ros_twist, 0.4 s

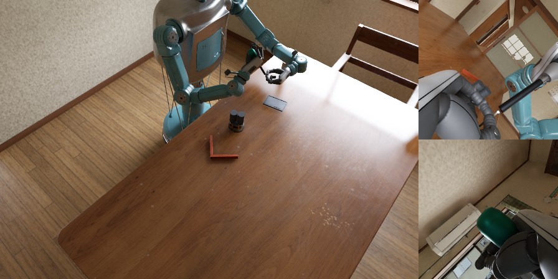R 410 9 1127, -58 67 46, 81 40 43, 0, tips 12 51 119, 20 36 118, 6 40 75. L 468 59 936, -80 -59 0, -59 79 16, 0, tips 18 -41 106, 19 -53 108, 7 -44 64. Base. Camera 1080 -1088 2031, -40 47 -79, 75 66 1

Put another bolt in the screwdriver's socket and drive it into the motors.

right_twist: {linear: {x: 0.000, y: 0.000, z: 0.000}, angular: {x: 0.00, y: 0.00, z: 0.00}}
right_gripper: {position: 0.000}
right_thumb: {thumb_x: 0.000, thumb_y: 0.000, thumb_z: 0.000}
right_index: {index_x: 0.000, index_y: 0.000, index_z: 0.000}
right_middle: {middle_x: 0.000, middle_y: 0.000, middle_z: 0.000}
left_twist: {linear: {x: -0.002, y: -0.007, z: 0.008}, angular: {x: 0.00, y: 0.00, z: 0.00}}
left_gripper: {position: 0.000}
left_thumb: {thumb_x: 0.000, thumb_y: -0.003, thumb_z: -0.002}
left_index: {index_x: 0.000, index_y: 0.000, index_z: 0.000}
left_middle: {middle_x: 0.000, middle_y: -0.001, middle_z: -0.002}
cmd_vel: {linear: {x: 0.000, y: 0.000}, angular: {z: 0.000}}
